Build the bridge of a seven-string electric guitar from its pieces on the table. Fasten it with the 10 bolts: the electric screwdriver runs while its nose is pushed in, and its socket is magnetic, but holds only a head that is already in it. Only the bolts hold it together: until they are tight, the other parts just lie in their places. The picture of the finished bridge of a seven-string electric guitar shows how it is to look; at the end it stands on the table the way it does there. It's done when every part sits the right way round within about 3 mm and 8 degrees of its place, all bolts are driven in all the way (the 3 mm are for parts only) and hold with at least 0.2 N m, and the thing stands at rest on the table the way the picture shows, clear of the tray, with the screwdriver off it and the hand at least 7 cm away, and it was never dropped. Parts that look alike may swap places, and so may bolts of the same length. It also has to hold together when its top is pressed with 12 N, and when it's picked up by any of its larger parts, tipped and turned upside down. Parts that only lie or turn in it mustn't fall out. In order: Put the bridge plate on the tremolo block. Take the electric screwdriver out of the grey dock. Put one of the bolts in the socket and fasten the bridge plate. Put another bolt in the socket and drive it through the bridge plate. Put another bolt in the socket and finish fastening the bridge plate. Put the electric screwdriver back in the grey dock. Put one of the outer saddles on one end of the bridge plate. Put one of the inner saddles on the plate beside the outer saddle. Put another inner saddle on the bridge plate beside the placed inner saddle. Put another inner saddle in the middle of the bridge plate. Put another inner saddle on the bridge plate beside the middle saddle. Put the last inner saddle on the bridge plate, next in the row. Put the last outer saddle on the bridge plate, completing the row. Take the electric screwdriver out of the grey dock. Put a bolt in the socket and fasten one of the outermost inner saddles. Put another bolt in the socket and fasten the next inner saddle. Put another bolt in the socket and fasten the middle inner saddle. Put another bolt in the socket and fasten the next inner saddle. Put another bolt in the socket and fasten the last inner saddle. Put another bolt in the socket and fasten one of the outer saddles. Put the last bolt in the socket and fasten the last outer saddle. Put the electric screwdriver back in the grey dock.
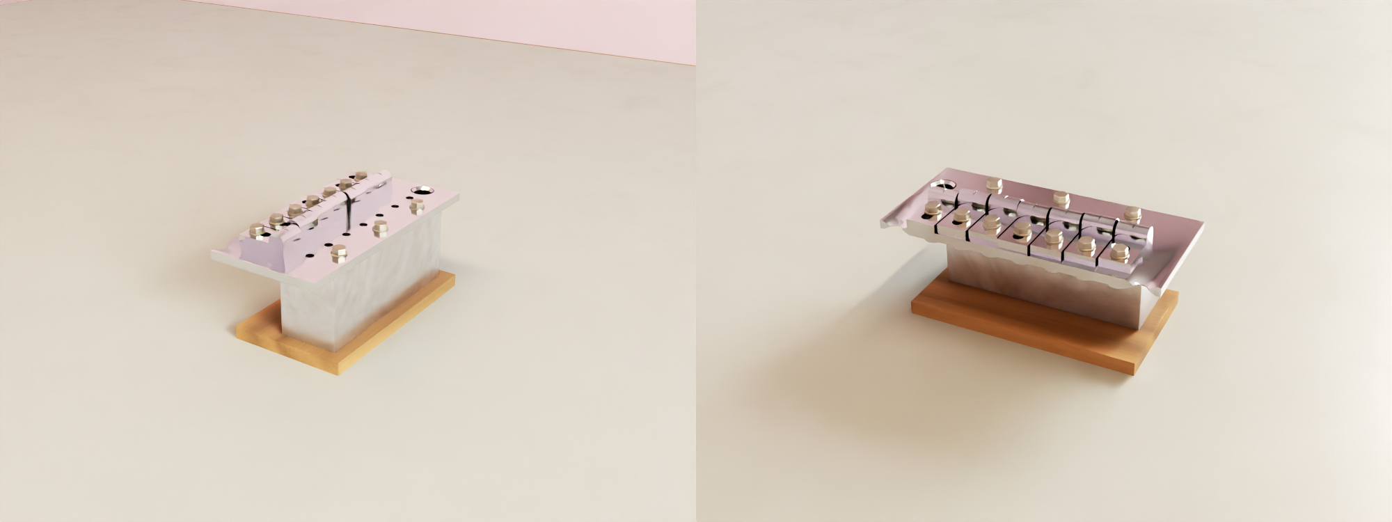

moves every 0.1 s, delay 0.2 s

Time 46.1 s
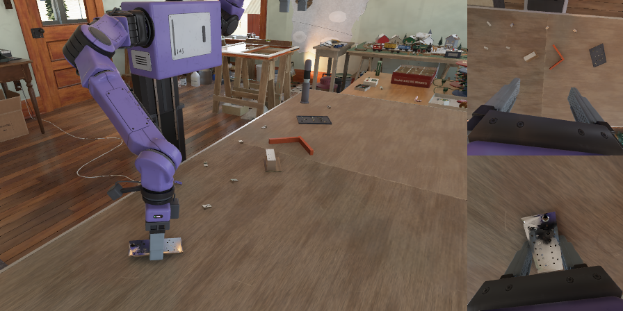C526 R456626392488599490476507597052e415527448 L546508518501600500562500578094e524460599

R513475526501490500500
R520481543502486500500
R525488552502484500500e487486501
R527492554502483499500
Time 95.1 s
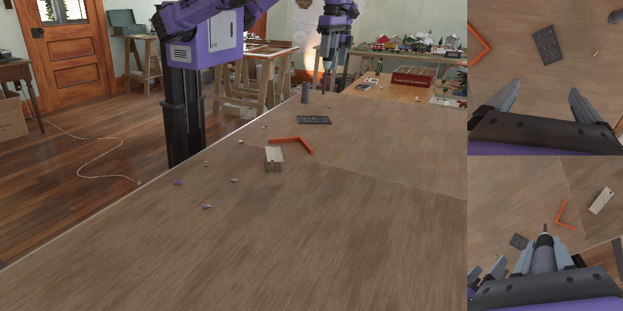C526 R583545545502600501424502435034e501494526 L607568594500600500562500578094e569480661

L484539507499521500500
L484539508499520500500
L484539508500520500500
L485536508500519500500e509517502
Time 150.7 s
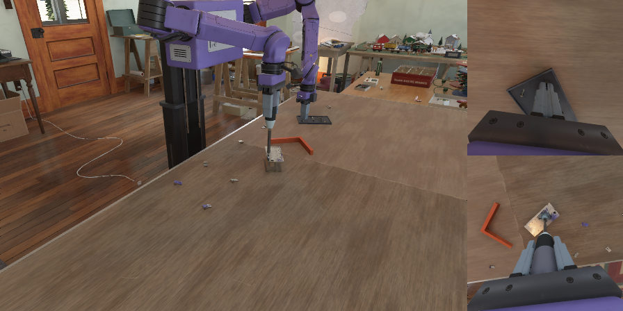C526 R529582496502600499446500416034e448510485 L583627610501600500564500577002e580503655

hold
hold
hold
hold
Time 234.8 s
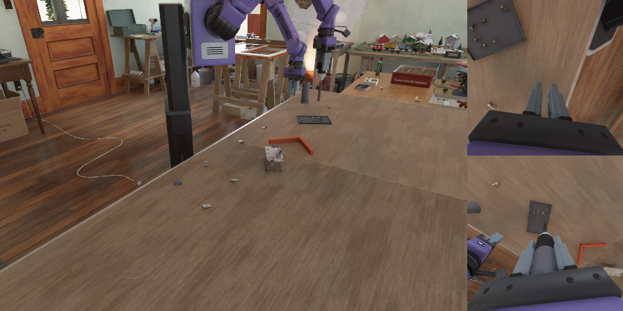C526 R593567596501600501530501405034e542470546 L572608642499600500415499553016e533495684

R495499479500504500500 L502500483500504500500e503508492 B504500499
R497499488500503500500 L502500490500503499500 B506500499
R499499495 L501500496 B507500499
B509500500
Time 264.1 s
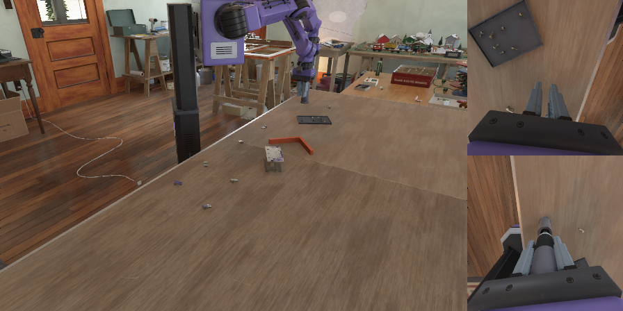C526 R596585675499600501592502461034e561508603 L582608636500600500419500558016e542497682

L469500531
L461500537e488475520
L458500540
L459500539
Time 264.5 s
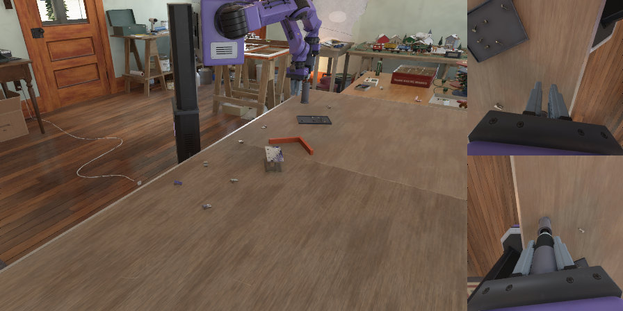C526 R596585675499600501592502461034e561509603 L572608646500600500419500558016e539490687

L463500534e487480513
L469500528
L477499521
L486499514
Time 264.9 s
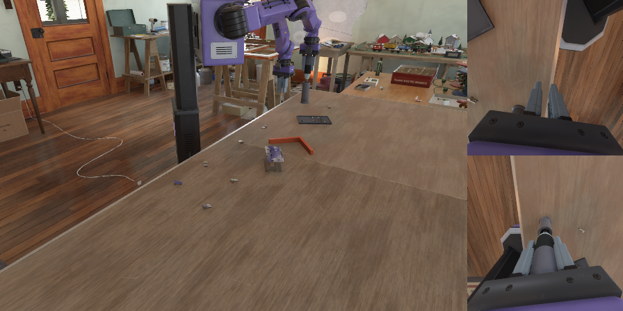C526 R596585675499600501592502461034e561509603 L558608659501600500419500558016e534482692

L493500507
hold
hold
hold
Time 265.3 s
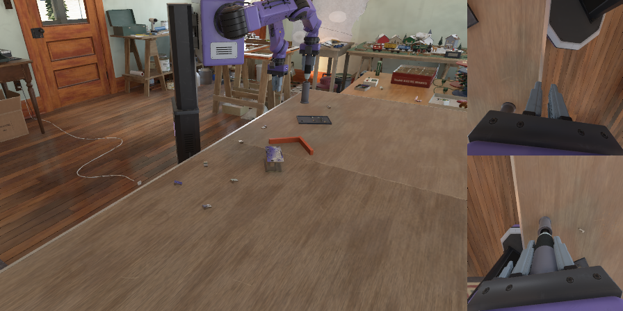C526 R596585675499600501592502461034e561509603 L554608663500600500419500558016e533480693

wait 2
R500500500
R500506499e503507497
R499512499
R499511499501500500500e505512496
hold
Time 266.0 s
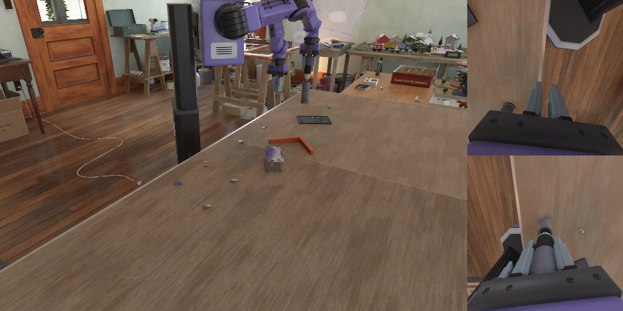C526 R596585675499600501592501461034e561509602 L554608663500600500419500558016e533480693

R499501500
hold
hold
hold
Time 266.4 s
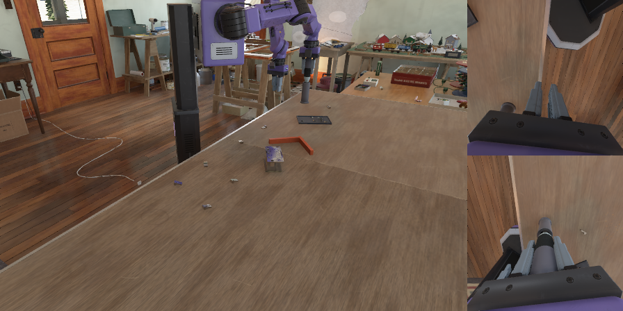C526 R596588675499600502592502461034e562512601 L554608663500600500419500558016e533480693

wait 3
R500500500
R500502500
R499503500
R499502500
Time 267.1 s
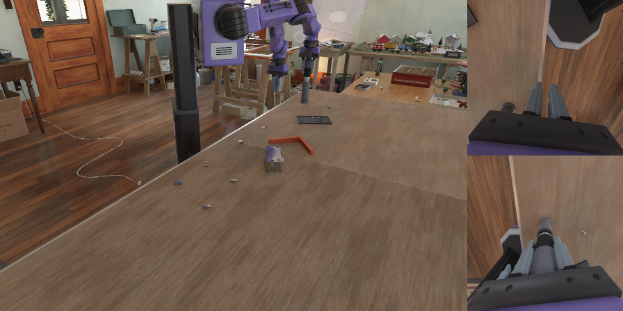C526 R596589675499600502592502461034e562513601 L554608663500600500419500558016e533480693

R499502499
R499503499
R499503499
R500503500
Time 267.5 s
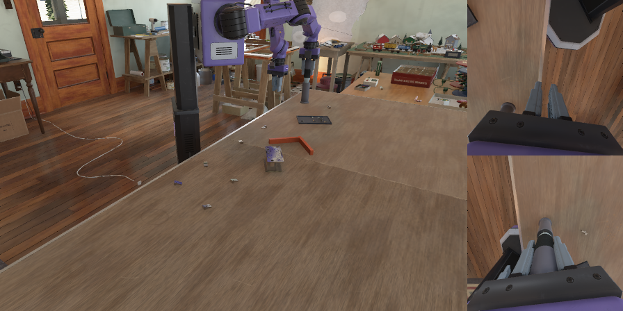C526 R596590675499600502592502461034e562513601 L554608663500600500419500558016e533480693

R500502500
R500503500
R500503500
R500499500
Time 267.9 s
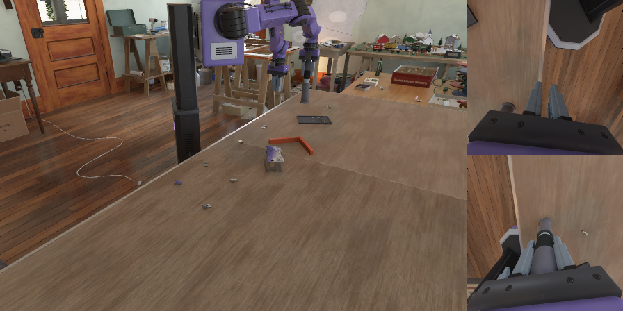C526 R596591675499600502592502461034e562514602 L554608663500600500419500558016e533480693

hold
hold
hold
hold
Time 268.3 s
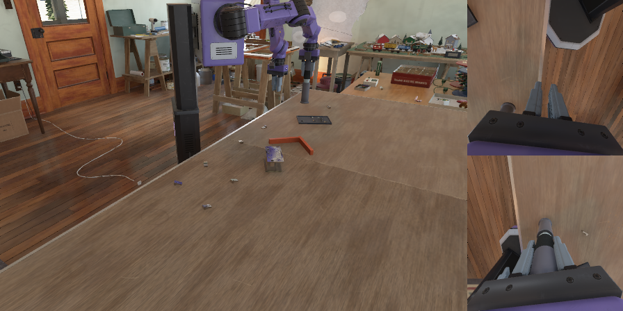C526 R596591675499600502592502461034e562514602 L554608663500600500419500558016e533480693

hold
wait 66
R500500500500500500526
hold
R499500500
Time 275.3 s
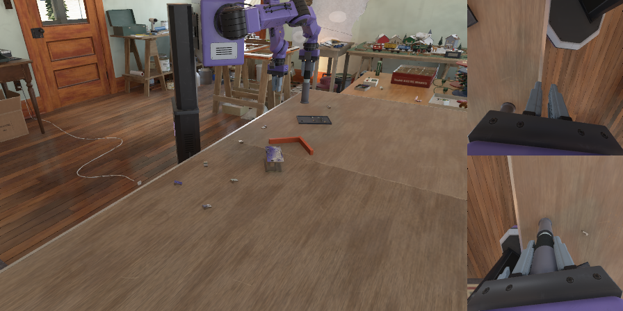C526 R596591675499600502592502461048e562514602 L554608663500600500419500558016e533480693

hold
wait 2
R500499499
R500494500
R500487500
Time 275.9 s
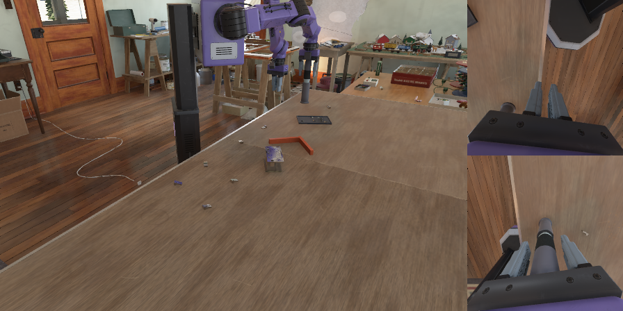C526 R595591675499600502592502461060e562514602 L554608663500600500419500558016e533480693

R500478501
R500470500
R500463500
R500458500
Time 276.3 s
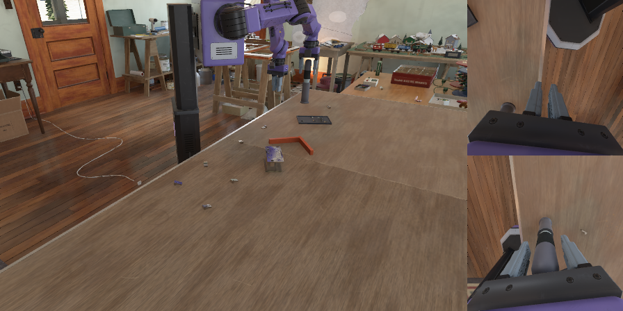C526 R596586675499600502592502461060e562510601 L554608663500600500419500558016e533480693

R499456500
R499457500
R499464500
R500473501
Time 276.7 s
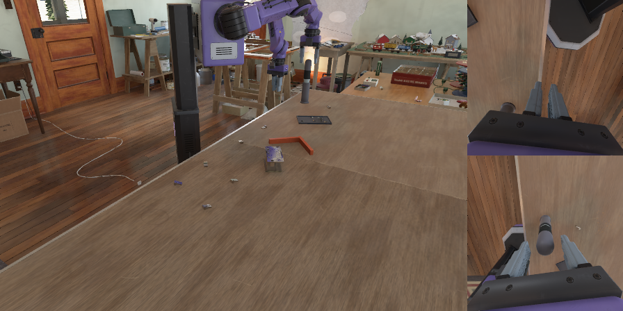C526 R595571675499600502592502461060e561502600 L554608663500600500419500558016e533480693

R501481500
R501488500
R500493500
hold
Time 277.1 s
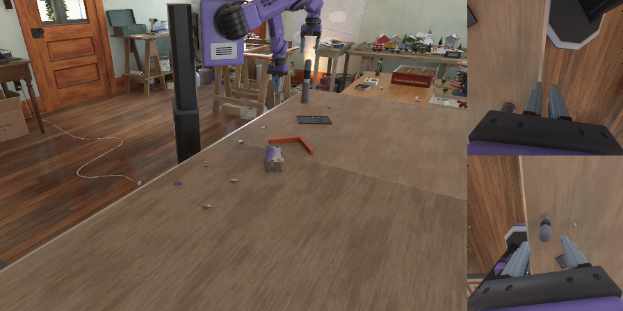C526 R595562675499600502592502461060e560499600 L554608663500600500419500558016e533480693

hold
hold
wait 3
R500497500 L500496500
R500489500e501492500 L500489500e500489500
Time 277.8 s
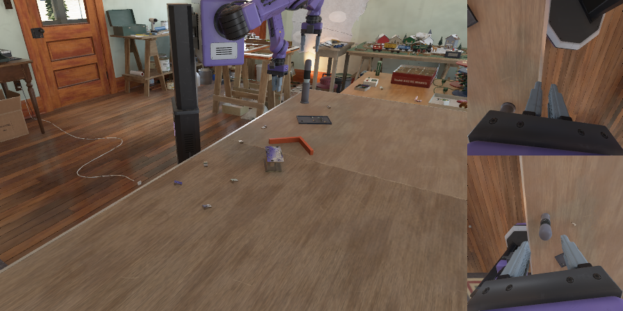C526 R596560675499600502592502461060e560499600 L554608663500600500419500558016e533480693

R500480500e501482500 L500480500e501480499
R500474500e501474500 L499475500e502474498
R499475500e501474500 L499475500e502474499
R499479500 L500479500e501479500
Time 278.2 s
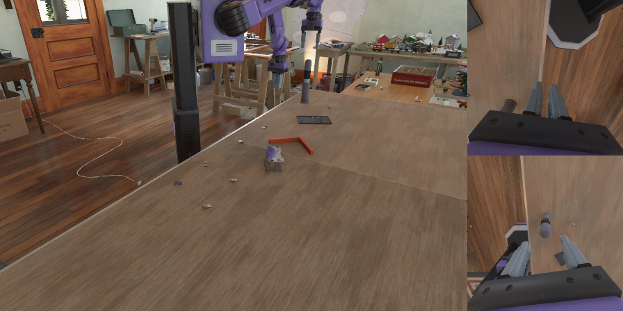C526 R596555675499600502592502461060e560496600 L554603663500600500419500558016e532476694

R500487500 L500487500
hold
L500499500
hold
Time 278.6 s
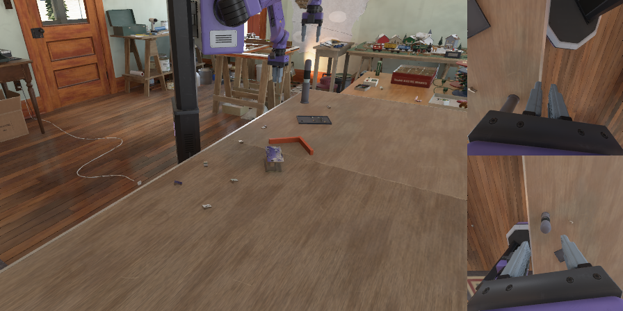C526 R595549675499600502592502461060e560488600 L554596663500600501419500558016e533468693

hold
R499500500
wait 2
B500500502
R499500503500499500500 L499500502500499500500 B500500510
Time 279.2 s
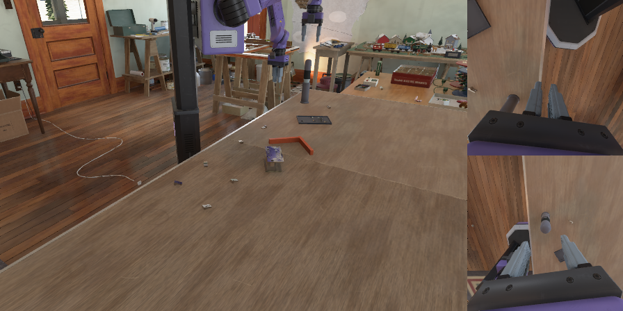C526 R595549675499600502592502461060e560488600 L554596663500600500419500558016e532468694

R495500510500497500500 L496500507500498500500 B500500524
R490500521500495500500 L493500514500496500500 B500500538
R485500528499494500500 L489500519500494500500 B500500550
R482500529499494500500 L488499520500493500500 B500500560
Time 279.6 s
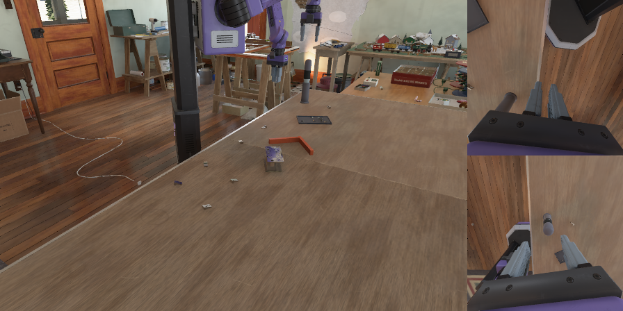C526 R592549682498600502594502467060e559489608 L552596668500600501415499553016e527468698

R482500525500494499500e483518523 L487499517500494500500 B500500568
R484499518501495499500e494536515 L488499513500495500500 B500500572
R499500507501500499500e499521506 L490500508500496500500 B500500574
R510500501501504500500 L494500505500497500500 B500500574
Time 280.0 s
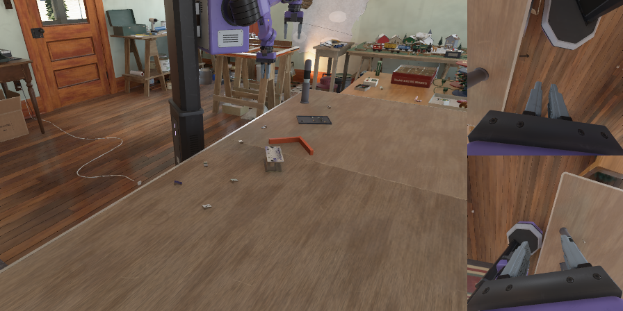C526 R574549709498600501599502489060e554494628 L538596686500600501405500532016e514466705

R508502499 B500500571
R503498501501501499500e502504500 L501500499500500500500 B500500566
R490498499500496500500e502508500 L504499497500502500500e499502501 B500500557
R496498495499497500500 L508499494500503500500 B500500546
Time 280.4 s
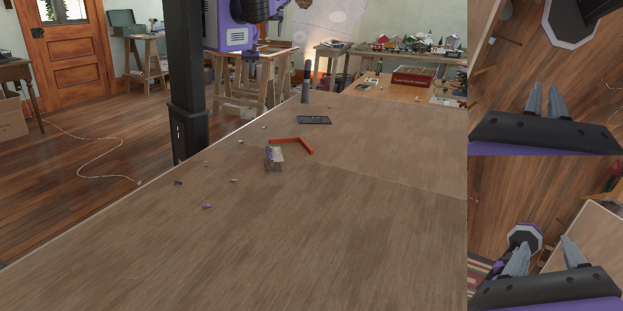C526 R549549734498600501599502513060e548499651 L517597702500600500400500504016e489464714

R508501489499501500500e516489492 L513500492500504500500 B500500534
R524500486500505500500e525476487 L518499491501505500500e504506502 B500500520
R531500483500507501500e529472484 L521500489501507500500 B498500507
R530500483500507501500 L520500489500507500500 B489500500
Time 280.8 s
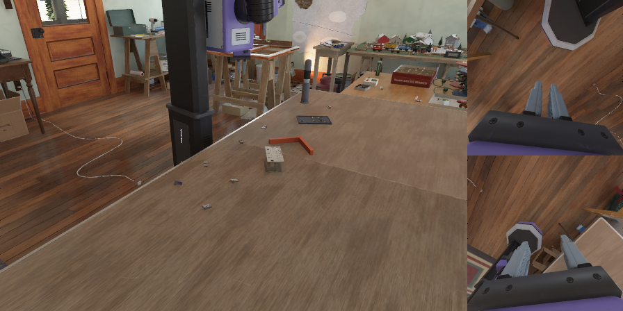C526 R534548741499600500596501526060e549497658 L509596706500600500400500495016e480466716

R523499485500506501500e519481487 L516500490500506500500 B475500499
R511497488 L508498492 B460500500
R501495491 B449500500
R496495493e498491498 L497497495 B444500500
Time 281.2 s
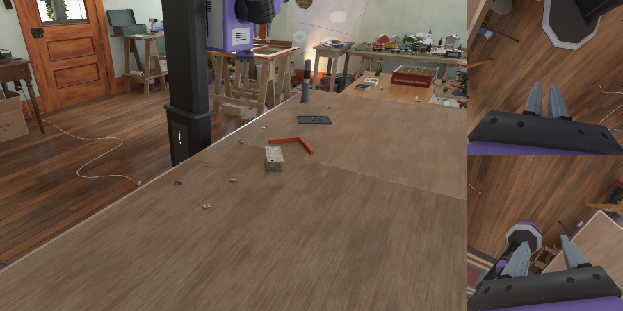C526 R540550732497600500598503519060e550490646 L512597699499600500400499503016e475468709

B444500500
B450500500
B460500500
R503503503500501500500 B474500500
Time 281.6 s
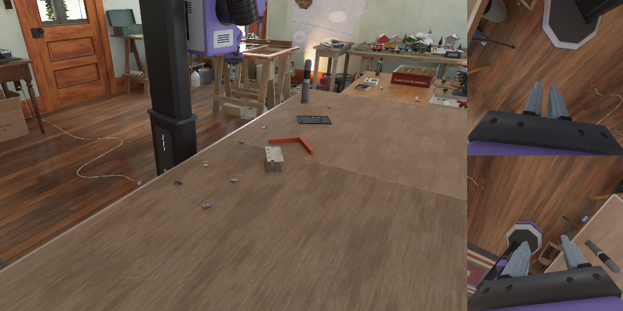C526 R524548714498600501598502519060e537488632 L496596682500600501400500503016e462468696

L501501502
R503502502e503503500 L502501502 B499500496
R507502501 L505502501499501500500 B501500490
R511501496499502500500 L507501498500502500500 B501500483
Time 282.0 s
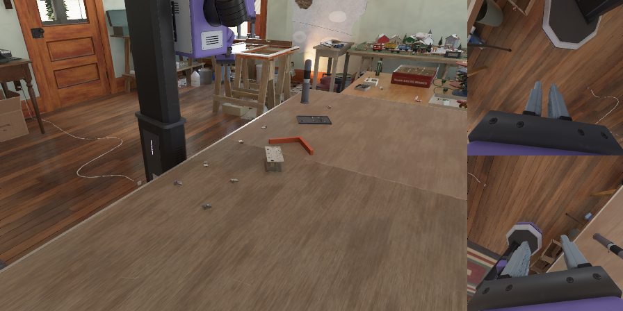C526 R516548706499600501598501518060e529488623 L488596673500600501400500503016e454468687

R512499490500503500500 L508499493500503500500 B500500476
R512498488500503500500 L508498491501504500500 B500500470
R513499488500503500500 L509499492500504500500 B500500464
R513500490500503500500 L510500493500504500500 B500500458
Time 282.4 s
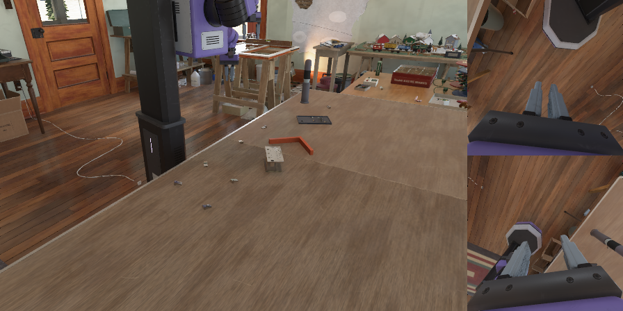C526 R526549700499600501599501510060e534487615 L496596670500600500401500512016e462469686

R513501490500504500500 L510501494500503500500 B500500452
R511500489500504500500 L508500493500503500500 B500500446
R510499488500503500500 L507500491500503500500 B500500441
R509499487500503500500 L506499491500503500500 B500500437
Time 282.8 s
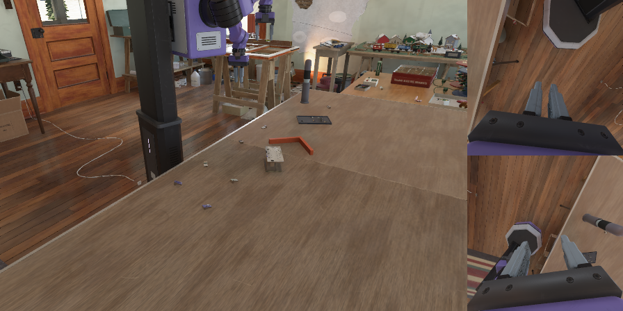C526 R544549684499600501600501492060e540485598 L509597659500600501404500529016e476470681

R508499488 L506500492500503500500 B500500433
R507500490500503500500 L505500494 B500500429
R505500491 L504500494500502500500 B500500425
R504500491500502500500 L503499494500502500500 B500500422
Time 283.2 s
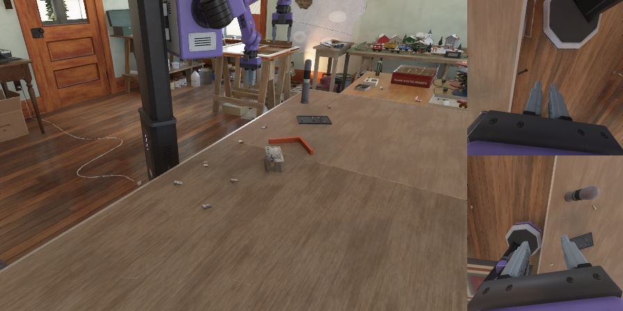C526 R562548658499600501595501470060e541483574 L522596642500600500414500550016e495472671

R503499491500502500500 L502499493500502500500 B500500419
R502499491 L501500494500502500500 B500500417
R501499493500502500500 L501500495 B500500416
R500500495 L501500497500501500500 B500500415
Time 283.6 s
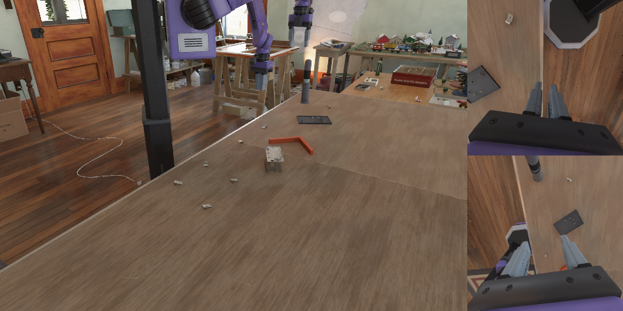C526 R575549629499600502586501449060e537483555 L532596622500600500427500569016e509472660

R500500497 L500500498 B500500415
R500500497 L500500498500501500500 B500500414
B500500415
B500500416
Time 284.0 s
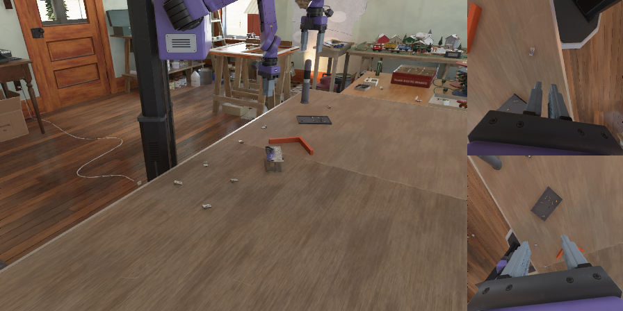C526 R580549592500600502569501428060e525482530 L537596597500600500448500585016e524473641

R499499502 L499499501 B500500418
R500499504 L499499503 B500500420
R500499505500499500500 L500499504500499499500 B500500423
R501500506 L501500505 B500500426
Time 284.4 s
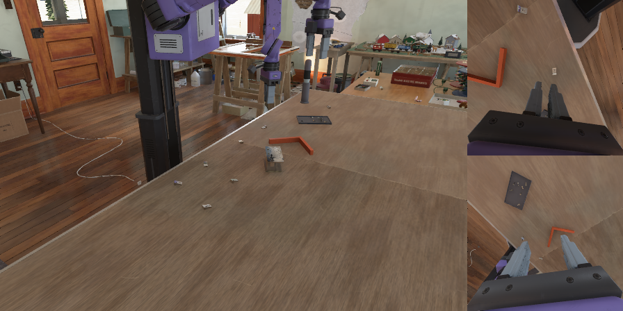C526 R576549557500600502549502413060e507482511 L536596573500600500472500596016e534473618

R502500507500498500500 L502500505500498500500 B500500429
R503500508 L502500505 B500500433
R504500509500498500500 L503500506500498500500 B500500438
R505500510500498500500 L503500507500497500500 B500500443
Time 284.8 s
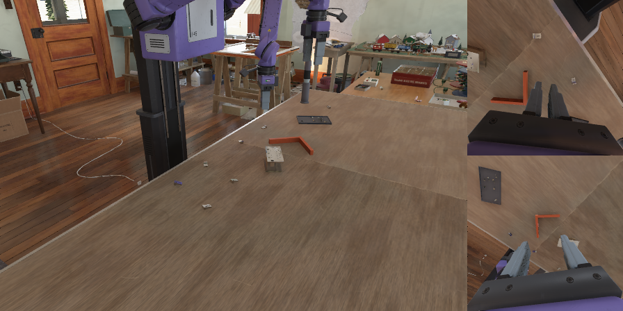C526 R564549527501600502527502404060e484483499 L529596552501600500495500600016e538472593

R506500511500497500500 L504500508500497500500e503498505 B500500449
R507500511500497500500 L504500509500497500500 B500500454
R508500512500497500500 L505500509500497500500 B500500460
R509500513500497500500 L506500509500497500500 B500500466
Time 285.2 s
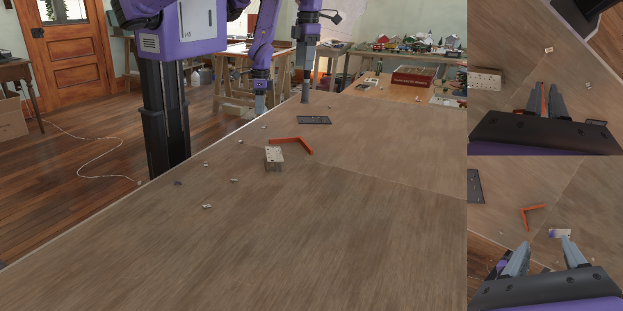C526 R554549511501600502514502401060e471484496 L523596540501600500508500600016e538471579

R509500513500497500500 L506500509500497500500 B500500472
R510500513500497500500 L506500509500497500500 B500500478
R510500513500497500500 L506500509500497500500 B500500485
R511500514500497500500 L507500510500497500500 B500500492
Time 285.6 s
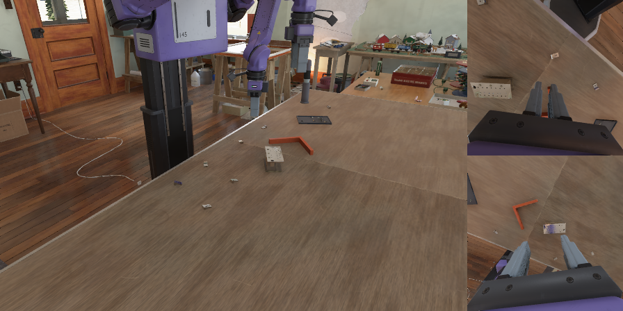C526 R549549505501600502508502400060e467485497 L520596536501600500514500599016e537470573

R511500514500496500500 L508500510500496500500
R510500513 L507499509
R507500510499497500500 L505499507500497500500
R504499506 L502500504e503499503
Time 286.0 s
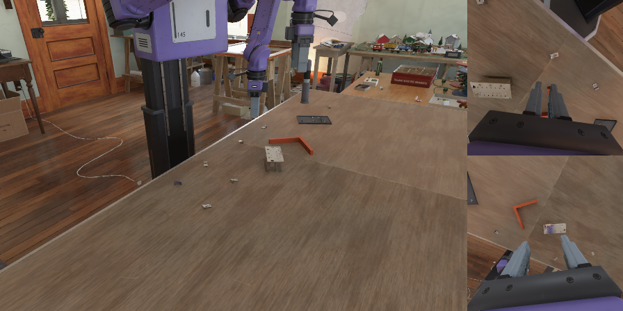C526 R551549507500600502509502400060e468487500 L520596537501600500513500599016e536469572

hold
hold
R500500500 L500500500
hold
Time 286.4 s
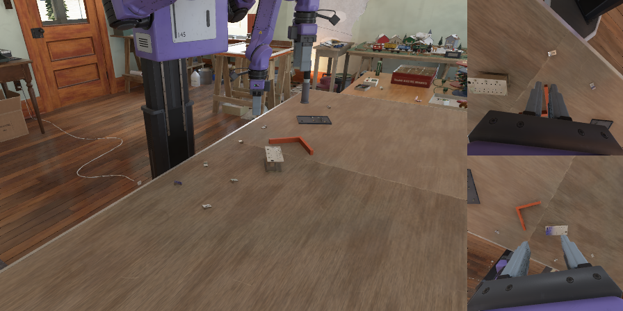C526 R553548509500600501512501401060e470488503 L522596539500600500510500599016e537468573

hold
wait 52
R495503498501500501500 L506501505
R487508494502499502500 L515503512
R475514489504499503500 L527505522500501500500
